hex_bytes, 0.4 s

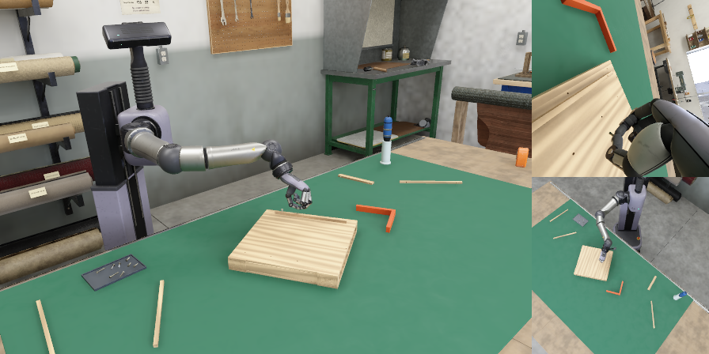R 73 561 1141, -10 95 -29, 94 -1 -35, 0, tips 15 34 90, 16 45 91, 5 37 58, -8 35 51. Base. Camera 654, -2 37 93, 100 4 0

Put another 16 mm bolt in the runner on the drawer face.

8158298198097FC7FDFFF800800800800800800800800800800800800C8A8AA7FB
